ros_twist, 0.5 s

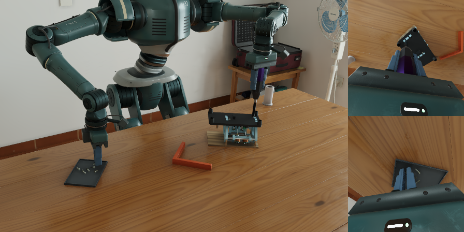R 388 -452 26, 0 0 -100, 97 -23 0, 6. L 494 130 220, 0 0 -100, 0 -100 0, 32. Base. Camera 1435 -905 688, -74 53 -40, 57 82 4

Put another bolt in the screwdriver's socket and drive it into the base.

right_twist: {linear: {x: 0.063, y: -0.061, z: 0.001}, angular: {x: 0.01, y: 0.00, z: 0.54}}
right_gripper: {position: 0.000}
left_twist: {linear: {x: 0.000, y: 0.000, z: 0.000}, angular: {x: 0.00, y: 0.00, z: 0.00}}
left_gripper: {position: 0.000}
cmd_vel: {linear: {x: 0.000, y: 0.000}, angular: {z: 0.000}}
